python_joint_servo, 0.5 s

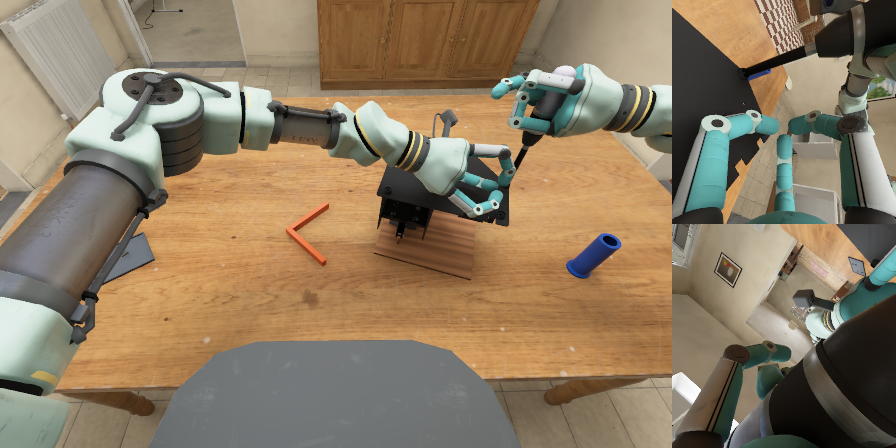R joints 58 66 -49 94 -40 57 -3, 544 -242 372, 34 94 -4, -94 34 -10, 2, tips 0 0 136, -7 -2 83, 12 -15 81. L joints 93 1 -109 77 -8 27 -89, 469 -277 247, -16 -93 -34, 9 -35 93, 13, tips 0 14 132, 13 -7 132, -13 -7 133. Torso joints 340. Base. Camera 102 -3 609, 63 -1 -77, -1 -100 0
right.servo_j([1.017, 1.147, -0.854, 1.645, -0.706, 0.994, -0.048])
right.gripper.move(0.002)
right.move_thumb(0.000, 0.000, 0.136)
right.move_index(-0.007, -0.002, 0.083)
right.move_middle(0.012, -0.015, 0.081)
left.servo_j([1.619, 0.011, -1.907, 1.347, -0.134, 0.477, -1.554])
left.gripper.move(0.013)
left.move_thumb(0.000, 0.014, 0.132)
left.move_index(0.013, -0.007, 0.132)
left.move_middle(-0.013, -0.007, 0.133)
torso.move(0.340)
base.move(0.000, 0.000, 0.000)

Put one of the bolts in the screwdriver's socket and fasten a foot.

right.servo_j([0.985, 1.142, -0.841, 1.643, -0.680, 0.988, -0.075])
right.gripper.move(0.000)
right.move_index(-0.002, 0.000, 0.023)
right.move_middle(-0.021, 0.002, 0.021)
left.servo_j([1.619, 0.011, -1.907, 1.345, -0.134, 0.479, -1.554])
left.move_middle(-0.013, -0.007, 0.132)
